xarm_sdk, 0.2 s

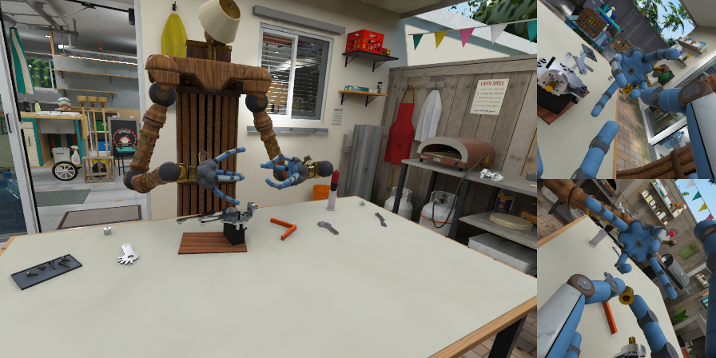R 477 66 229, -1 100 -9, 100 2 6, 15, tips 0 -16 179, 116 0 177, 0 18 179, -116 0 177. L 486 198 242, 2 -100 -6, -1 -6 100, 49, tips 0 39 179, 146 0 157, 0 -30 179, -146 0 157. Base. Camera 1548 -196 540, -90 33 -27, 33 94 7
right.set_servo_cartesian([476.6, 66.0, 229.1, 143.1, -83.9, 127.7])
right.set_gripper_position(64)
right.move_thumb(0.0, -16.2, 178.9)
right.move_index(115.7, 0.2, 176.7)
right.move_middle(-0.1, 18.0, 178.8)
right.move_ring(-115.8, 0.3, 176.8)
left.set_servo_cartesian([485.9, 198.3, 241.8, 93.3, -0.4, 0.9])
left.set_gripper_position(214)
left.move_thumb(0.0, 38.9, 178.8)
left.move_index(145.9, 0.0, 157.2)
left.move_middle(0.0, -29.9, 179.0)
left.move_ring(-145.9, 0.0, 157.3)
base.move(0.0, 0.0, 0.0)

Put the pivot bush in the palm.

right.set_servo_cartesian([478.5, 98.6, 238.0, 135.6, -89.1, 134.7])
right.set_gripper_position(2)
right.move_thumb(0.0, -8.2, 174.6)
right.move_index(115.4, 0.2, 176.8)
right.move_middle(0.0, 5.4, 172.1)
right.move_ring(-116.5, 0.3, 176.7)
left.set_servo_cartesian([478.5, 183.6, 239.7, 90.1, 0.0, 0.4])
left.set_gripper_position(164)
left.move_thumb(0.0, 30.7, 178.7)
left.move_index(145.5, 0.0, 157.6)
left.move_middle(0.0, -24.7, 176.7)
left.move_ring(-145.5, 0.0, 157.6)
base.move(0.0, -0.1, 0.0)
